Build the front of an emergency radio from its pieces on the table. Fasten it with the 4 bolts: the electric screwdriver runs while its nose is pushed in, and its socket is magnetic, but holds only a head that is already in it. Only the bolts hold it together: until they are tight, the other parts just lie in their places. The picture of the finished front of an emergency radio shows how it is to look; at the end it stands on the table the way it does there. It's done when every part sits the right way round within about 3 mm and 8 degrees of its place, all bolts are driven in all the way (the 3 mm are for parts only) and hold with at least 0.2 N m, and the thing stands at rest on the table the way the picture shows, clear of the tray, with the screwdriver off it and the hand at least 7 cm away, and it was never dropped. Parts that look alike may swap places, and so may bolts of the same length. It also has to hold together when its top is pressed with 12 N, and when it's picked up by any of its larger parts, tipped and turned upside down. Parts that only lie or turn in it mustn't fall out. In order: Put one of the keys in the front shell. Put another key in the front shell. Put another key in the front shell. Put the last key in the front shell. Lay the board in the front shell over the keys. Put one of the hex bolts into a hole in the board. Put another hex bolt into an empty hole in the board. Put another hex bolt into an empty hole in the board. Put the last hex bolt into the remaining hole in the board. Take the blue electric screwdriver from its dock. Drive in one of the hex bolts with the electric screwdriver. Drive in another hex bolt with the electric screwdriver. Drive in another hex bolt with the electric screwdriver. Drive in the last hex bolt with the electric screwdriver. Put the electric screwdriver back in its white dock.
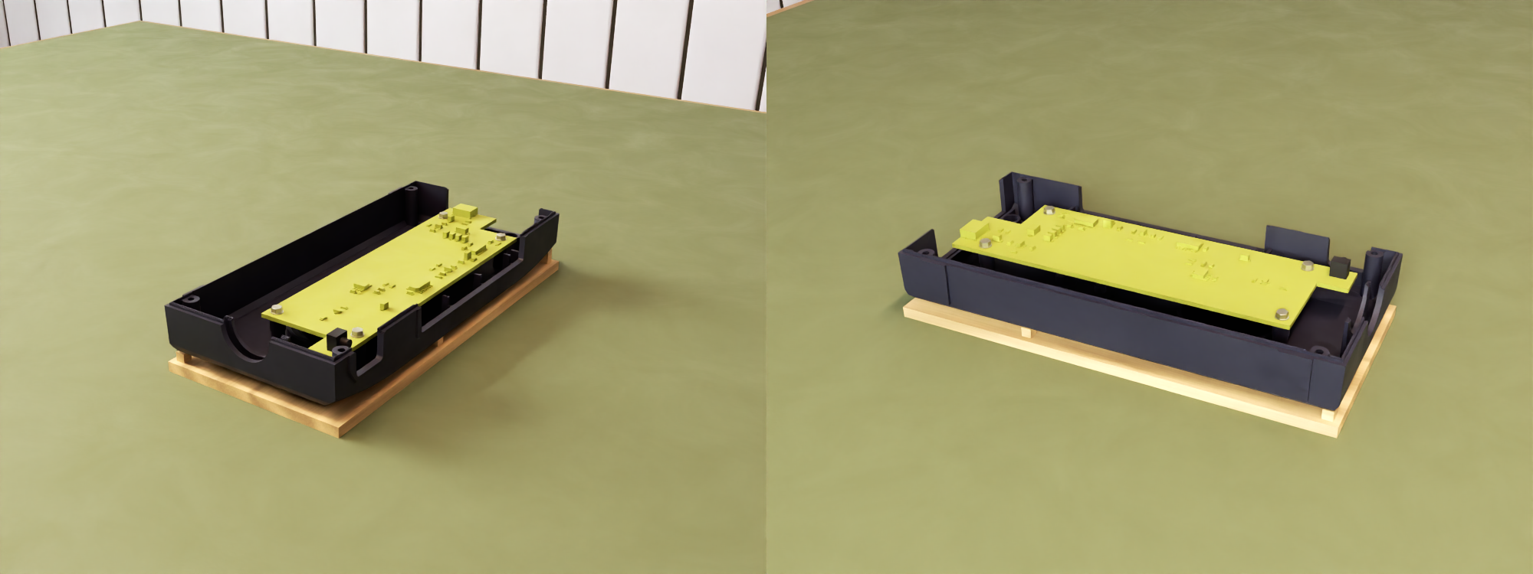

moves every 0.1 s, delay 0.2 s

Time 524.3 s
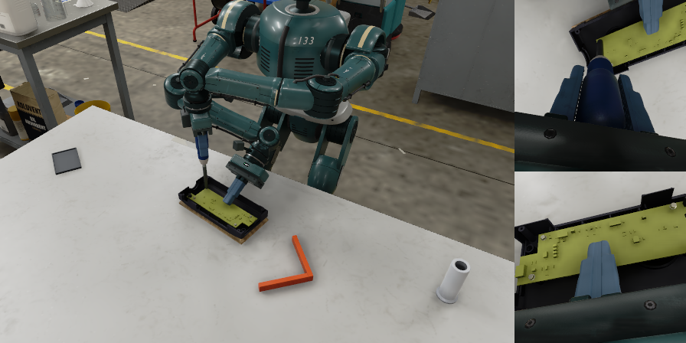C540 R479707460446554435423499563000e443658527 L464676478499600500526500404034e538628468

hold
hold
L500505499500500500500
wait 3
L499505500
hold
hold
L500505499
hold
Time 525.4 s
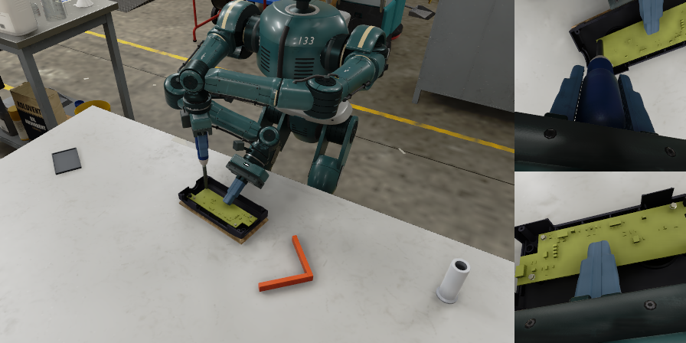C540 R479707460446554435423499563000e443658527 L464676478500600500526500404034e537629468

hold
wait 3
Le501499500
hold
hold
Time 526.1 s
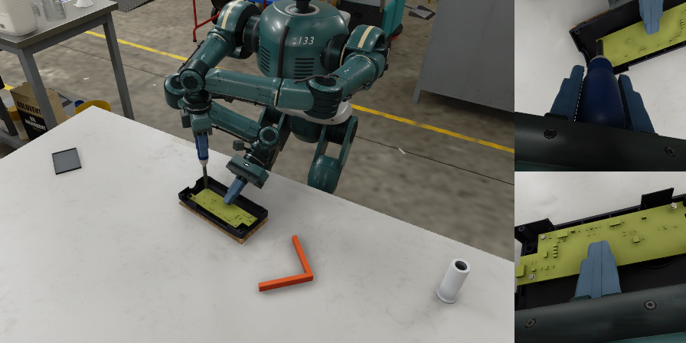C540 R479707460446554435423499563000e443658527 L464676478499600500526500404034e538628468

hold
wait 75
L500506500499500501500
hold
L500505500499500501500
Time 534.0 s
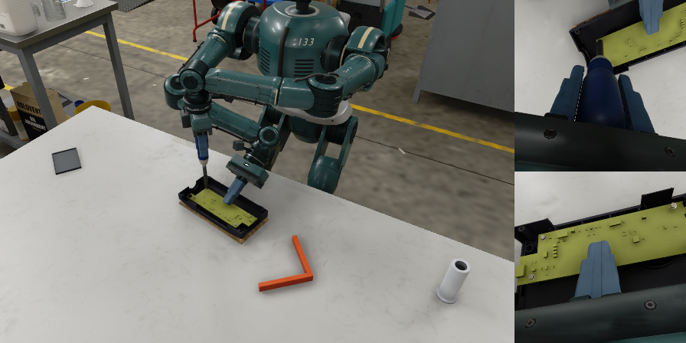C540 R479707460446554435423499564000e443658527 L464676478499600500526500404034e538628468

L500505500499500502500
hold
L500505499499500502500
L500506499499500502500
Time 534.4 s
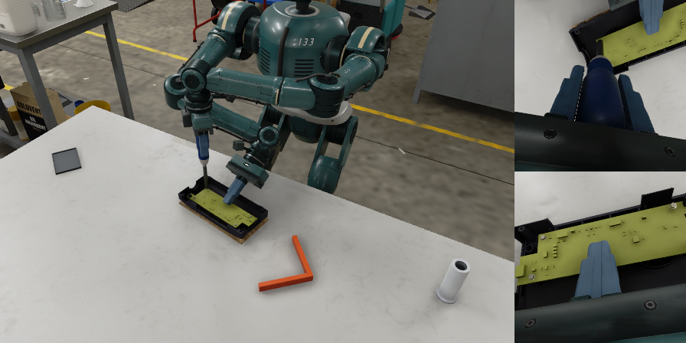C540 R479707460446554435423499564000e443658527 L464676478498600499526499404034e539628467

L500506499498500502500
L500505499498500502500
L499505499499500502500
hold
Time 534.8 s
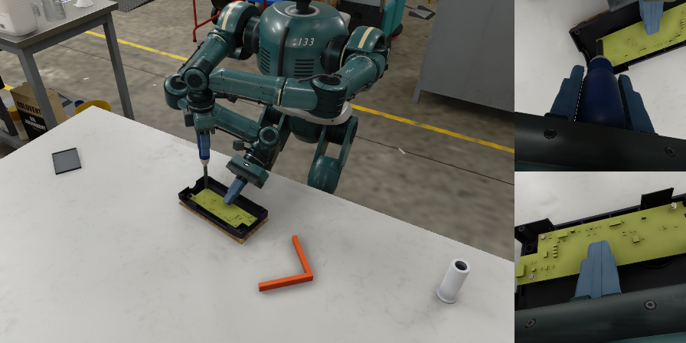C540 R479707460446554435423499564000e443658527 L465676479496600497526499404034e540628466

hold
L498505499
hold
L498505499
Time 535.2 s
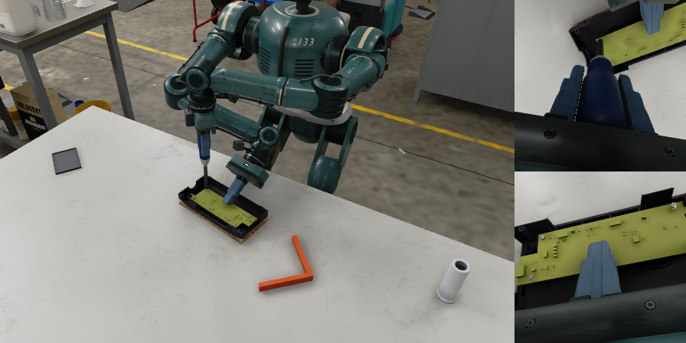C540 R479707460446554435423499564000e443658527 L465676478496600497527499404034e540628466

hold
hold
L499505499
hold
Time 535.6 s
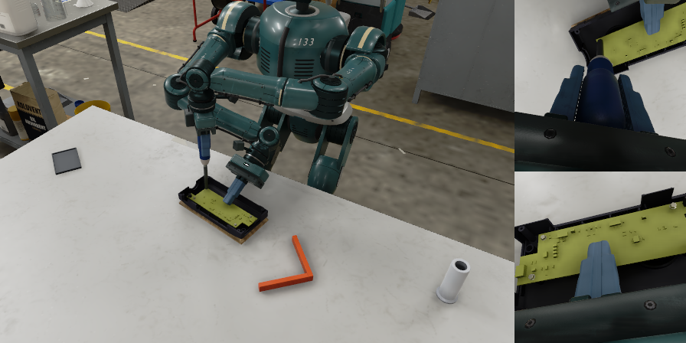C540 R479707460446554435423499564000e443658527 L465676478496600497527498404034e540628466

hold
hold
hold
hold
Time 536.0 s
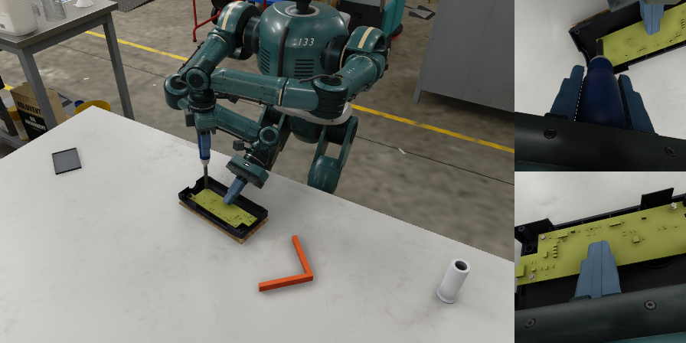C540 R479707460446554435423499564000e443658527 L465676479495600497526498404034e540628466

hold
hold
hold
hold
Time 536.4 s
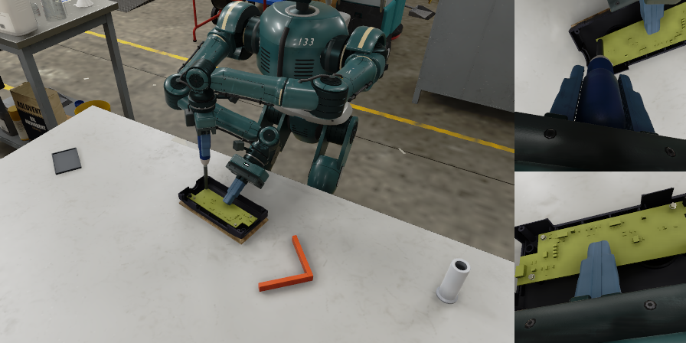C540 R479707460446554435423499564000e443658527 L465676478495600497526499404034e540628466

hold
hold
hold
hold
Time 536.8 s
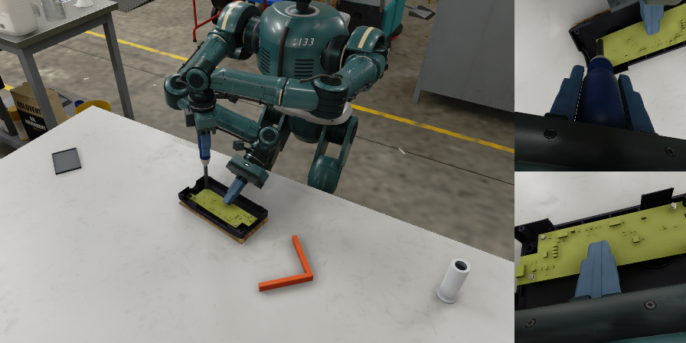C540 R479707460446554435423499564000e443658527 L465676479495600497527499404034e541628466

hold
hold
hold
L499506499
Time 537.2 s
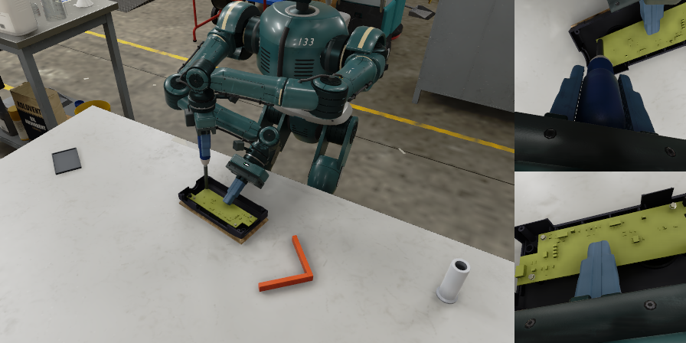C540 R479707460446554435423499564000e443658527 L465676479495600497527498404034e540628466

hold
hold
hold
hold
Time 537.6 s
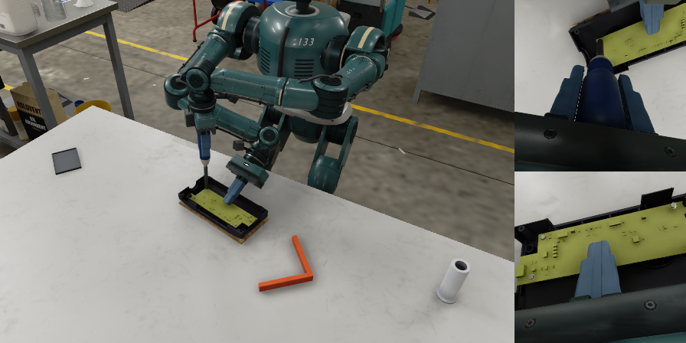C540 R479707460446554435423499564000e443658527 L465676479495600497527498404034e540628466

hold
hold
hold
hold
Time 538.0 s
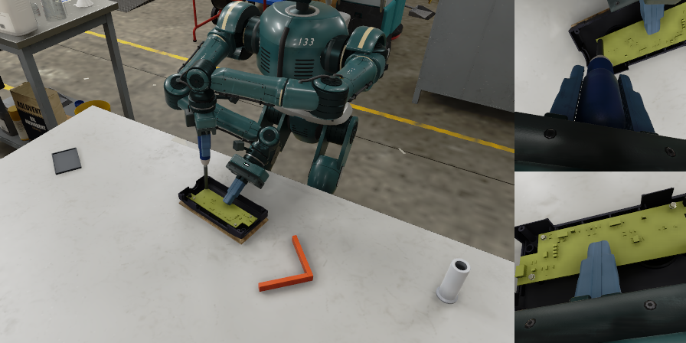C540 R479707460446554435423499564000e443658527 L465677478495600497526499404034e541628466

L499505499
hold
hold
hold
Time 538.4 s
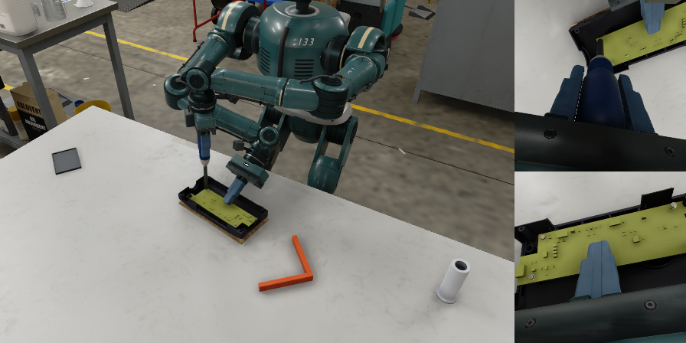C540 R479707460446554435423499564000e443658527 L465677478495600497527499404034e541628466

hold
hold
hold
hold
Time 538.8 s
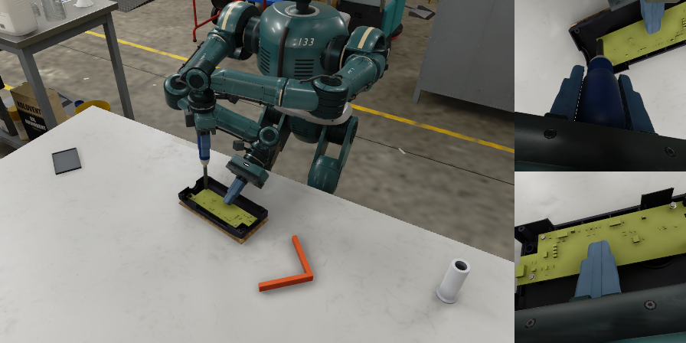C540 R479707460446554435423499564000e443658527 L465677478495600497527499404034e541628466

hold
hold
hold
hold
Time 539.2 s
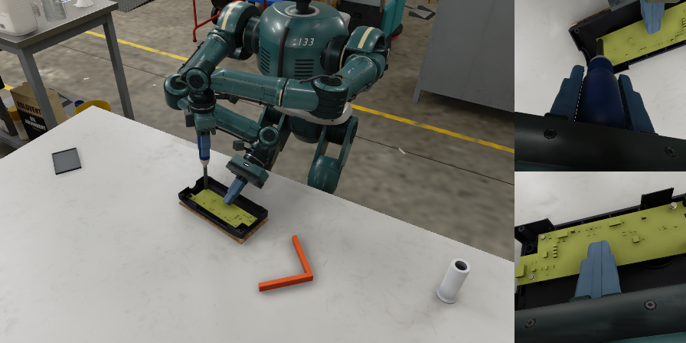C540 R479707460446554435423499564000e443658527 L465677478495600497527498404034e541628466

hold
hold
hold
hold
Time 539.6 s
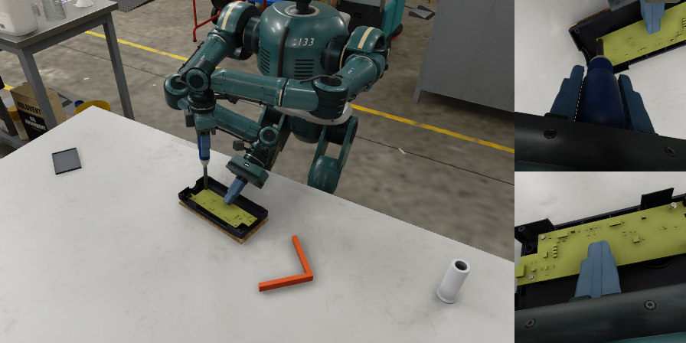C540 R479707460446554435423499564000e443658527 L465677478495600497527499404034e541628466

hold
hold
hold
hold
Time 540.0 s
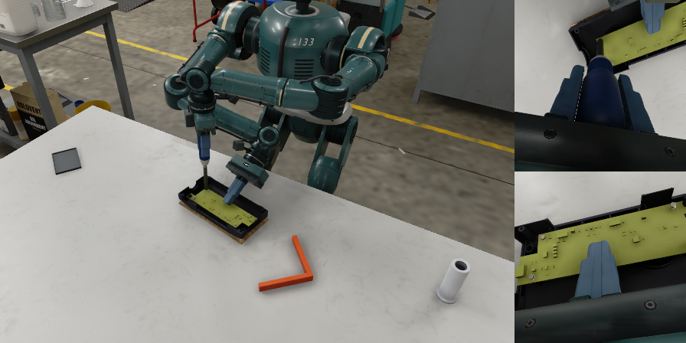C540 R479707460446554435423499564000e443658527 L465677478495600497526499404034e541628466

hold
hold
hold
hold
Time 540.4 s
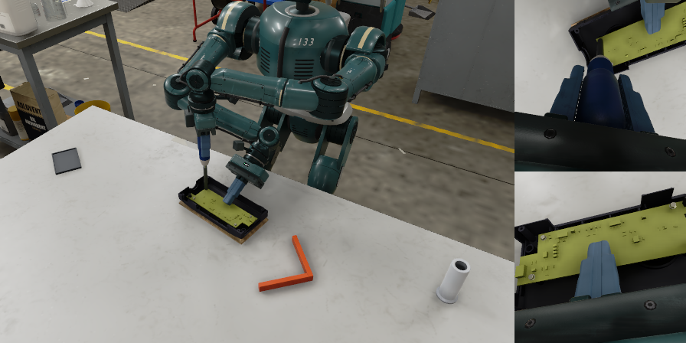C540 R479707460446554435423499564000e443658527 L465677478495600497526499404034e540628466

hold
hold
hold
hold
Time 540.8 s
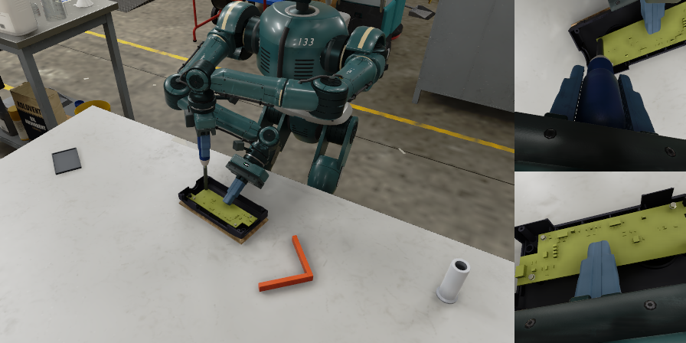C540 R479707460446554435423499564000e443658527 L465677478495600497526499404034e541628466

hold
hold
hold
hold
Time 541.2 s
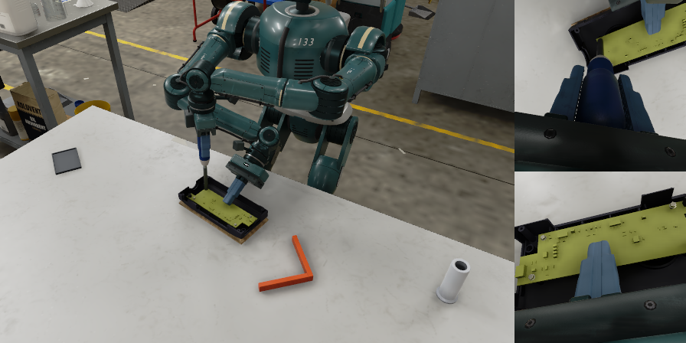C540 R479707460446554435423499564000e443658527 L465677478495600497527499404034e541628466

hold
hold
hold
hold
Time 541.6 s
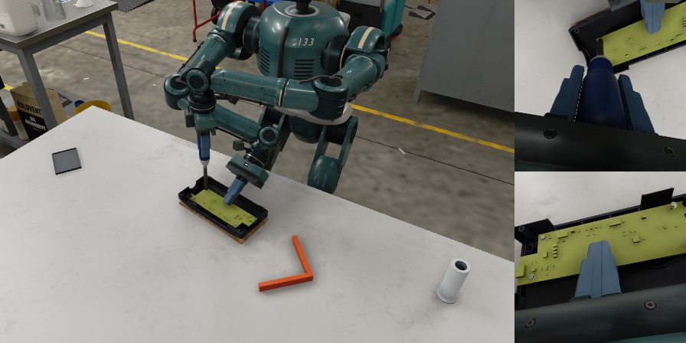C540 R479707460446554435423499564000e443658527 L465677478495600497526499404034e541628466

hold
hold
hold
hold
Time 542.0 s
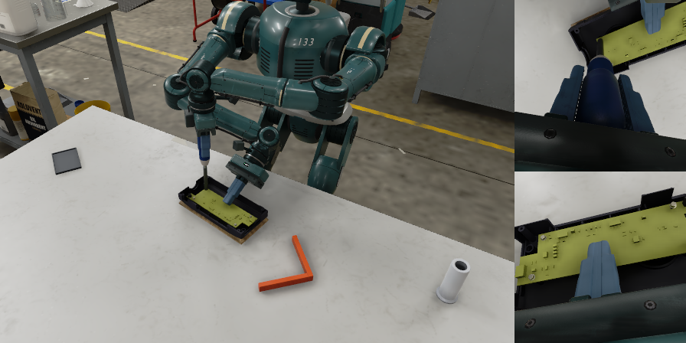C540 R479707460446554435423499564000e443658527 L465677478495600497526499404034e541628466

hold
hold
hold
hold
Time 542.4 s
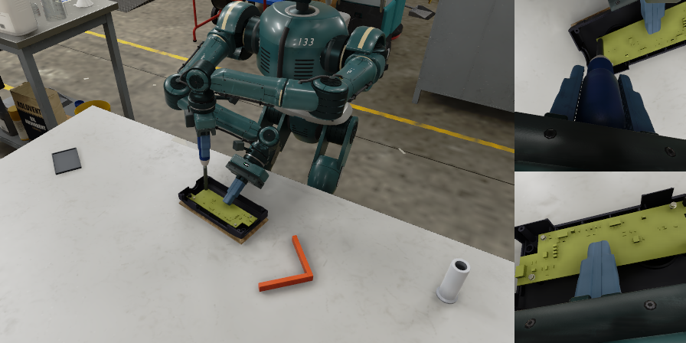C540 R479707460446554435423499564000e443658527 L465677478495600497526499404034e541628466

hold
hold
hold
hold
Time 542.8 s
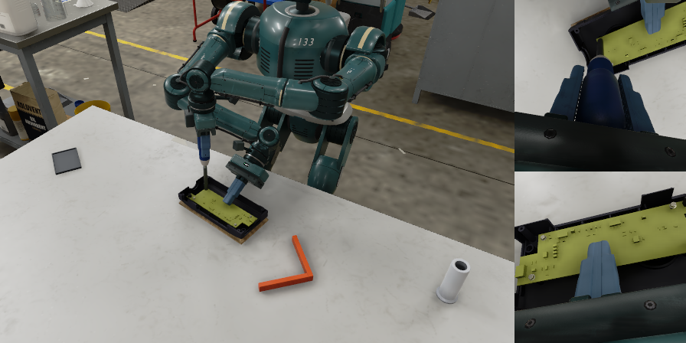C540 R479707460446554435423499564000e443658527 L465677478495600497526499404034e541628466

hold
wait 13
L499504499
L499505499500500499500
L498505498501500499500
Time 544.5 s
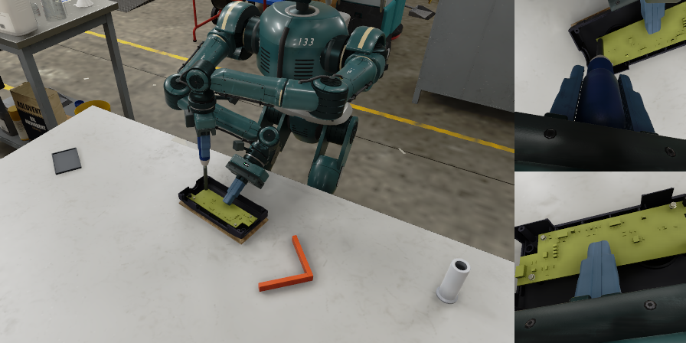C540 R479707460446554435423499564000e443658527 L465677478495600497526499404034e541628466

L498505498501500498500
L498505498501500498500
hold
L499505499501500498500
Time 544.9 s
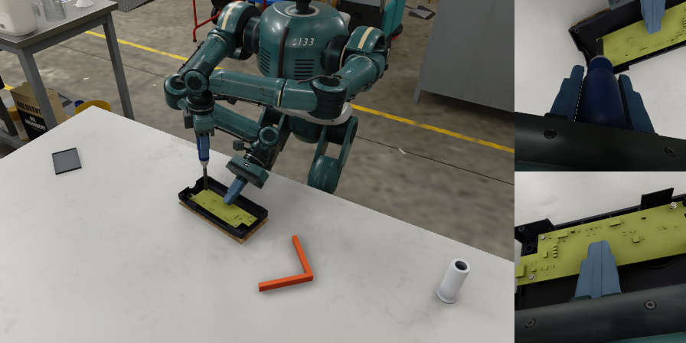C540 R479707460446554435423499564000e443658527 L464677478497600498526499404034e539628467

L498505499501500498500
L499506499501500498500
hold
hold
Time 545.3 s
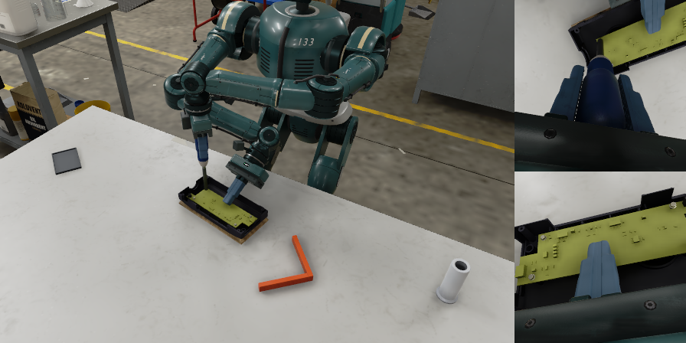C540 R479707460446554435423499564000e443658527 L463677478499600500526500404034e538628468

hold
L500506499
hold
hold
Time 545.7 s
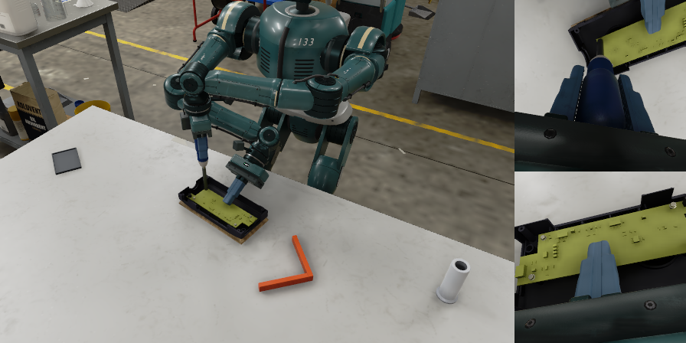C540 R479707460446554435423499564000e443658527 L463677477499600500526500404034e538629468

hold
hold
hold
hold
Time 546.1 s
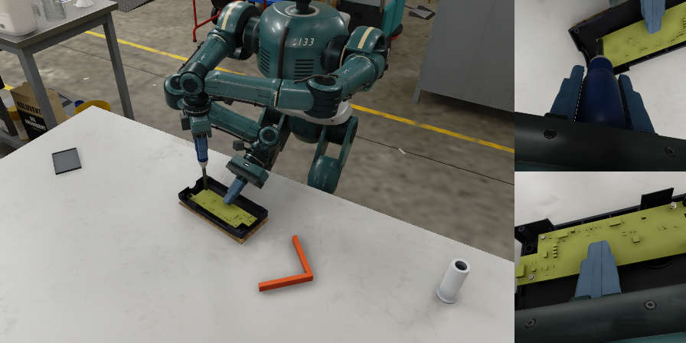C540 R479707460446554435423499564000e443658527 L463677477499600500526500404034e538629468

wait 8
L500506500
hold
hold
hold
hold
hold
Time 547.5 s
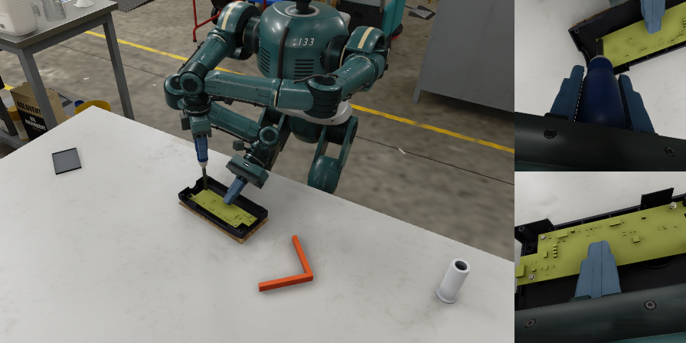C540 R479707460446554435423499564000e443658527 L463677477499600500526500404034e537629468

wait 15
L500505500
hold
hold
L500506500
hold
hold
hold
hold
hold
hold
hold
hold
hold
hold
hold
hold
hold
hold
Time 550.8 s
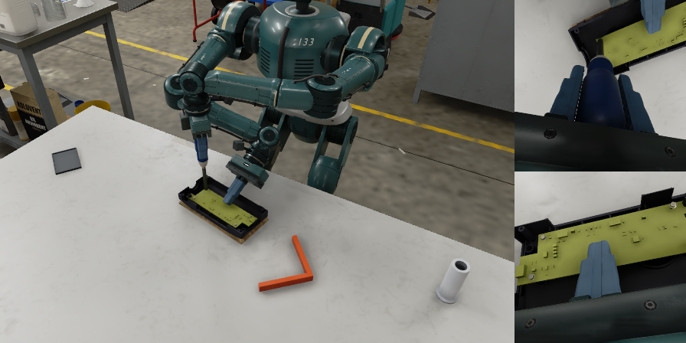C540 R479707460446554435423499564000e443658527 L463677478499600500526500404034e537629468

hold
hold
hold
hold
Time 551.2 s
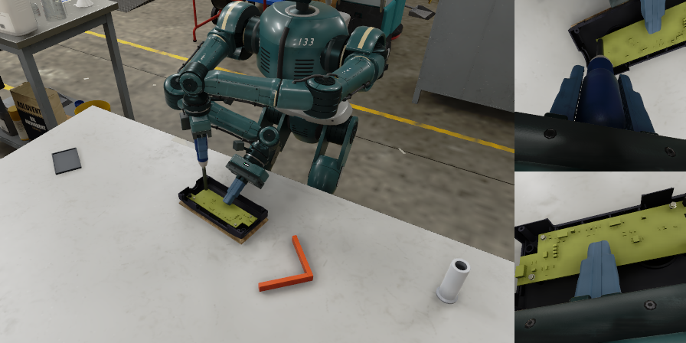C540 R479707460446554435423499564000e443658527 L463677478499600500526500404034e537629468

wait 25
L500504499
L500502499
L500500500
L500499500
L501499500
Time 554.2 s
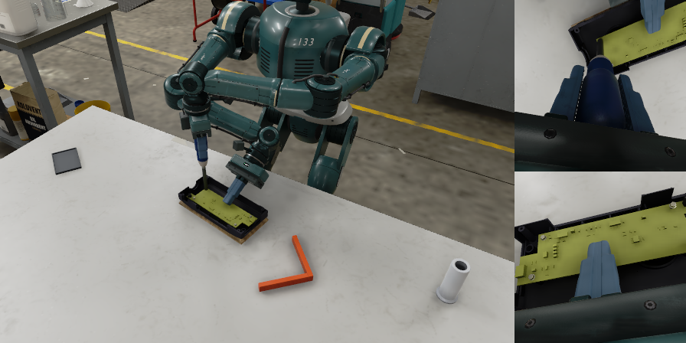C540 R479707460446554435423499564000e443658527 L463677477499600500526500404034e537628468

hold
hold
hold
L500500500
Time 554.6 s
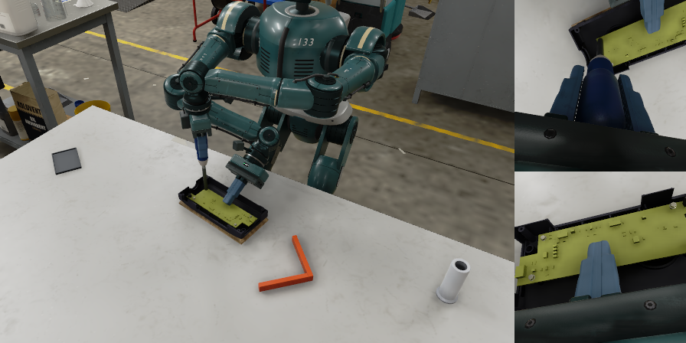C540 R479707460446554435423499564000e443658527 L463676477499600500526500404034e538628468

hold
hold
L500502500
L500504500
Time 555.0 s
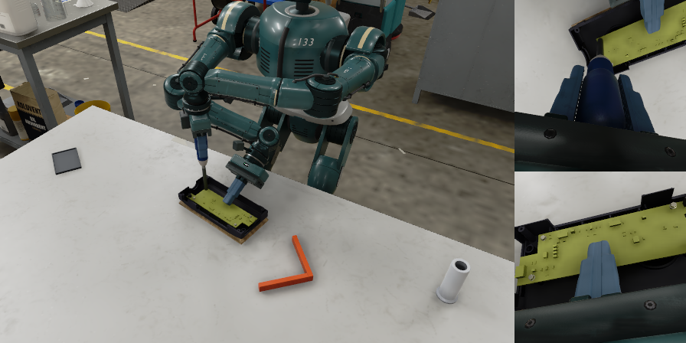C540 R479707460446554435423499564000e443658527 L463676477499600500526500404034e538628468

L500505500
L500505500
hold
L500505500
